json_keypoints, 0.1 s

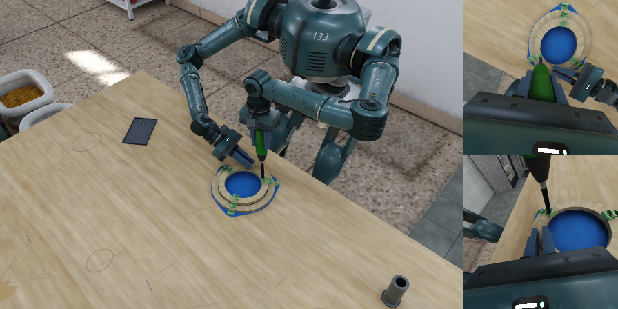R 389 19 808, -22 86 -46, 97 25 0, 8. L 396 73 942, 2 10 -99, 26 -96 -9, 33. Base. Camera 1043 619 1759, -48 -51 -72, -70 71 -3
{"right": {"points": [415.6, -83.5, 863.9, 375.1, 15.8, 808.2, 402.4, 22.9, 808.1]}, "left": {"points": [393.3, 61.2, 1061.4, 402.6, 47.7, 939.5, 388.7, 99.0, 944.5]}, "base": [0.0, 0.0, 0.000]}

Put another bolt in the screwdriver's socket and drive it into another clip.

{"right": {"points": [415.4, -83.6, 864.0, 374.5, 15.6, 808.2, 402.7, 22.9, 808.2]}, "left": {"points": [397.4, 78.3, 1063.3, 400.6, 73.3, 943.0, 395.4, 92.6, 943.7]}}
